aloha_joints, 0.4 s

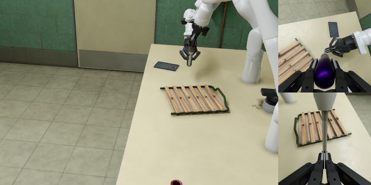R joints -43 44 -29 112 -32 49 134, 438 -269 118, -1 72 -69, 100 1 0, 2. L joints 36 29 -21 81 5 44 -35, 437 -176 282, 19 -43 -88, -37 -86 34, 36. Camera 543 1535 884, 9 -87 -48, -99 -12 3
[0.632, 0.512, -0.367, 1.416, 0.085, 0.765, -0.613, 0.42, -0.754, 0.768, -0.506, 1.959, -0.557, 0.863, 2.346, 0.02]

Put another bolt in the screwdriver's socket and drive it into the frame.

[0.737, 0.513, -0.252, 1.371, 0.085, 0.830, -0.898, 0.00, -0.755, 0.768, -0.506, 1.958, -0.556, 0.864, 2.346, 0.00]
